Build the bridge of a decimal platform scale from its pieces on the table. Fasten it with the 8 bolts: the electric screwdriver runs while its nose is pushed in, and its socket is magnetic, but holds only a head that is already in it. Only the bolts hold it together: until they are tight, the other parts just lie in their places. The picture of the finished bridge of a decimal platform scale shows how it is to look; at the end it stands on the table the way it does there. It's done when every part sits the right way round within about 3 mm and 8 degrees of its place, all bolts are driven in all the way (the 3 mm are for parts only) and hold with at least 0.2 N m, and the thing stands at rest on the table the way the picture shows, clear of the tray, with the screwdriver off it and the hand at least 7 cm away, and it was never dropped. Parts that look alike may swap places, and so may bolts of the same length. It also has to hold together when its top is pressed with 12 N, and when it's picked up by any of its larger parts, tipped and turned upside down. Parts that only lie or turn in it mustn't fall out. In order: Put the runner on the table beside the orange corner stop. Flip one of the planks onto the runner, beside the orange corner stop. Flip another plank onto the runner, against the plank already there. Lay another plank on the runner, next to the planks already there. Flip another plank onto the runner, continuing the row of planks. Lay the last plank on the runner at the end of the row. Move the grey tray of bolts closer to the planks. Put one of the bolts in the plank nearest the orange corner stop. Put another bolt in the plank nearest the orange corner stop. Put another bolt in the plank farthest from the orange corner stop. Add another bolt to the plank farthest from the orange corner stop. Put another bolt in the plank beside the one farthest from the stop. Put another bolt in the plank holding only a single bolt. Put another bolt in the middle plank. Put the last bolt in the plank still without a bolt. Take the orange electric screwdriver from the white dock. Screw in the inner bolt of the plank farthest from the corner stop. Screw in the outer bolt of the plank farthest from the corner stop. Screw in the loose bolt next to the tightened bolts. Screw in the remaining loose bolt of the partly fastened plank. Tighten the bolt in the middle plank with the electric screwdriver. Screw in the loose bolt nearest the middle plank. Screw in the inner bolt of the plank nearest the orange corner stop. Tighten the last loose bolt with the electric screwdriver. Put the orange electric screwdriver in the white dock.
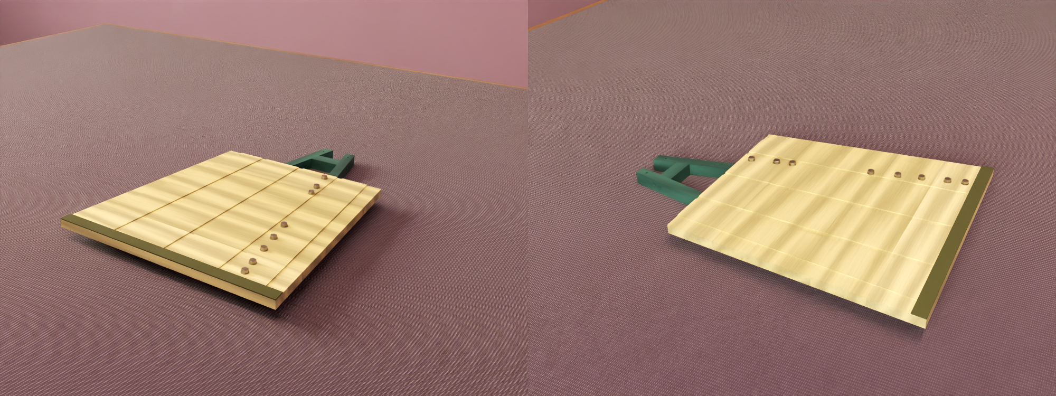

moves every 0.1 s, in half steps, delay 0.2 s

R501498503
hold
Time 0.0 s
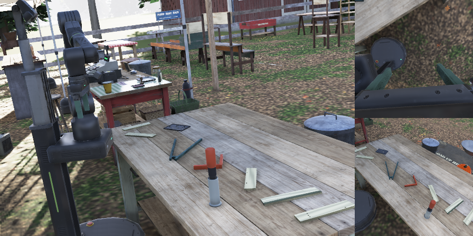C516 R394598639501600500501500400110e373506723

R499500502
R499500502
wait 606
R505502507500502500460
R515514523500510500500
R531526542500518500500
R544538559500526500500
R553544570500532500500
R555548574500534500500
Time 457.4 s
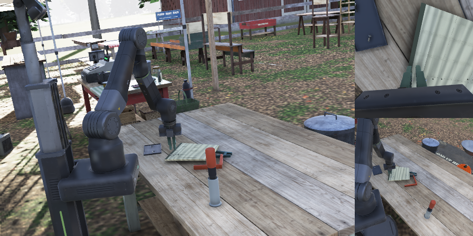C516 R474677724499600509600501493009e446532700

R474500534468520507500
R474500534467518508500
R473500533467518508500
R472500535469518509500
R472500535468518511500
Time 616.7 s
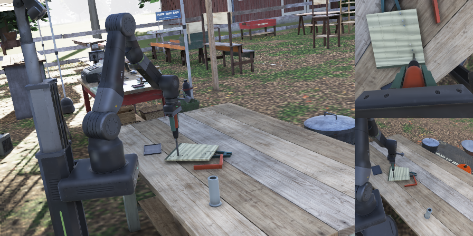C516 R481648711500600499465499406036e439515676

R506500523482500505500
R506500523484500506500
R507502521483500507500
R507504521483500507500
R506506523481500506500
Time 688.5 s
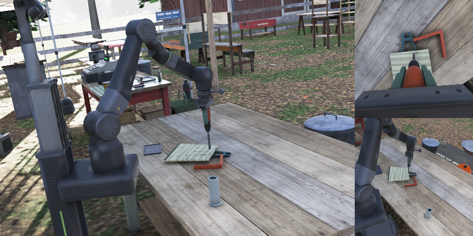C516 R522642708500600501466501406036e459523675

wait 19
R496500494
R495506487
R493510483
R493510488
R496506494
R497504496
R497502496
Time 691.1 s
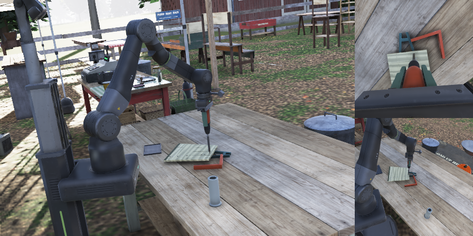C516 R521645706500600501466501406036e460523675

R497500496
hold
R497502496
R496504498
R496506498
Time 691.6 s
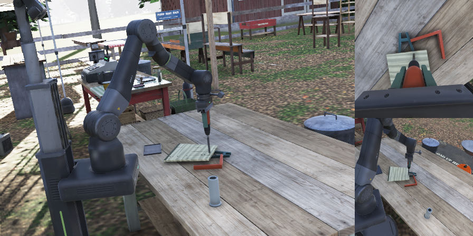C516 R521646705500600501466501406036e460524675

hold
hold
hold
hold
hold
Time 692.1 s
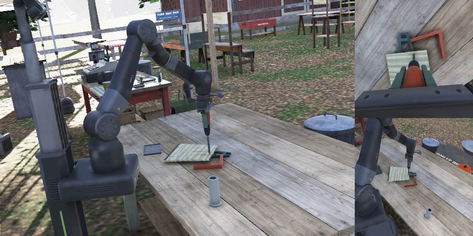C516 R520646705500600501466501406036e460524675

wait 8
R499502497
hold
R499506497
R497510496
R497510496
R498510499
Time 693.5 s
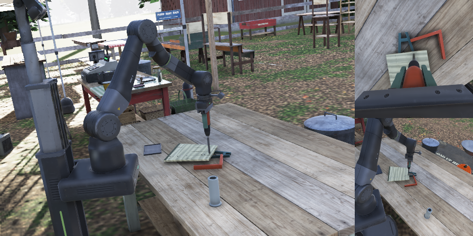C516 R521647705500600501466501406036e461524676

R498510499
hold
hold
hold
hold
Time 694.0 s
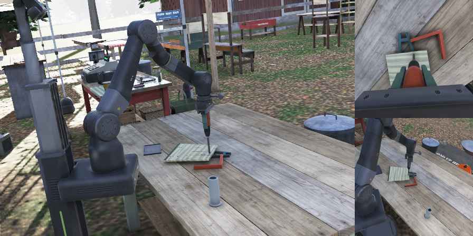C516 R520647705500600501466501406036e461524676

hold
R499508497
hold
hold
R498508499
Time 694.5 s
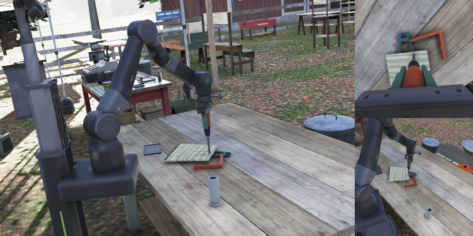C516 R521648705500600501466501406036e461525676

hold
hold
hold
R499508497
hold
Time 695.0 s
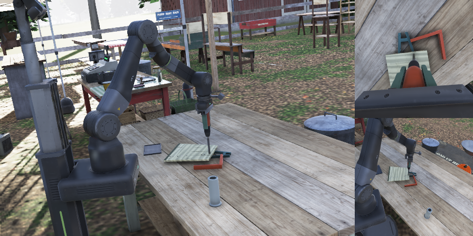C516 R521648705500600501466501406036e461525676

hold
R496508498
hold
hold
R499508497
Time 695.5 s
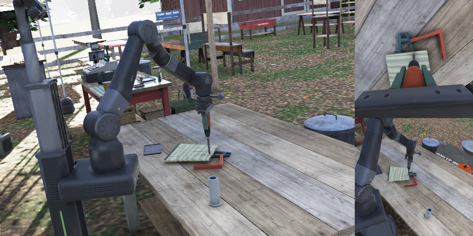C516 R520648705500600501466501406036e461525676

hold
hold
hold
hold
hold
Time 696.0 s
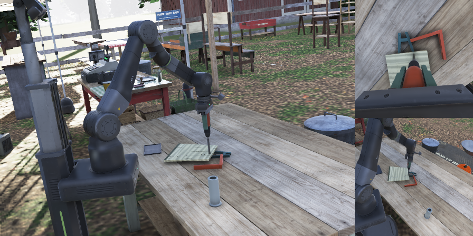C516 R521648705500600501466501406036e461525676

hold
R499508497
hold
hold
hold
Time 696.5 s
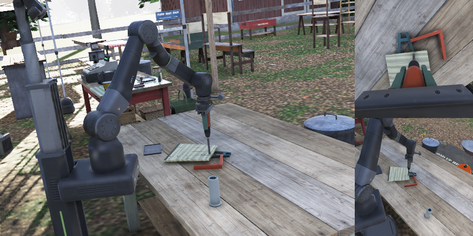C516 R521648705500600501466501406036e461525676

hold
hold
hold
hold
R498508499
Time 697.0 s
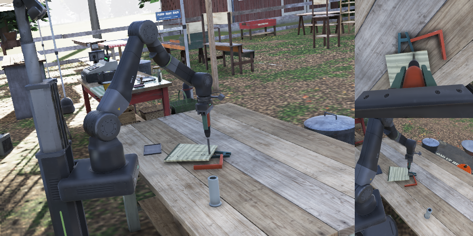C516 R521649705500600501466501406036e462525676

hold
hold
hold
hold
hold
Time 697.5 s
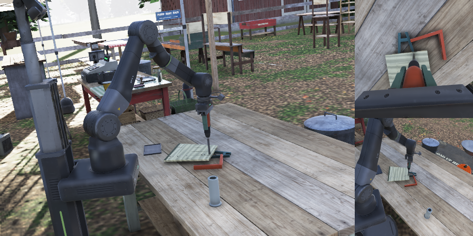C516 R521649705500600501466500406036e462525677

R497508496
hold
hold
hold
hold
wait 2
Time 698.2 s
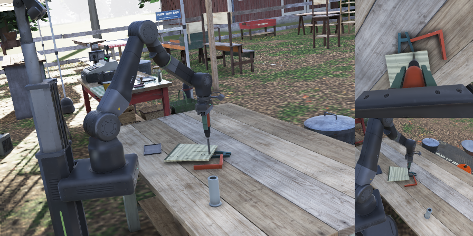C516 R520649705500600501466501406036e461525676

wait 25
R498504499
R498496499
R499492502496500500500
R500494509490500502500
R503496517485500504500
R506496521481500506500
R506498521481500506500
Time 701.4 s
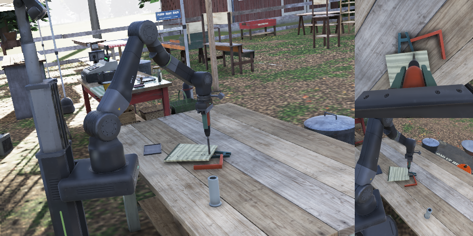C516 R521648707499600497466497406036e461526678

R506500521481502506500
R506500521479500506500
R506502521479500506500
R506504521479500506500
R505506522477500506500
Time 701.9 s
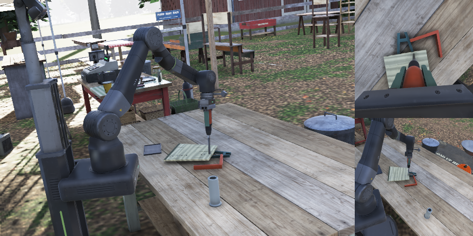C516 R523648713493598479466478408036e465534687

R505504522477500506500
R504498520482500505500
R503490512489500504500
R503480504496502500500
R501474480500508496500
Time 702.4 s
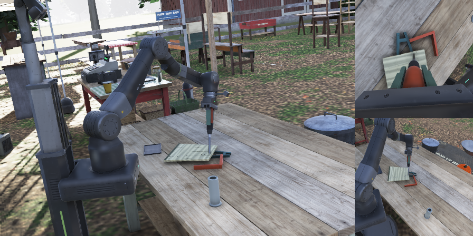C516 R525650719488591461468459415036e469545697

R497472443504516491500
R494474412506522487500
R493474401506526487500
R494472399506528487500
R494472399504528487500
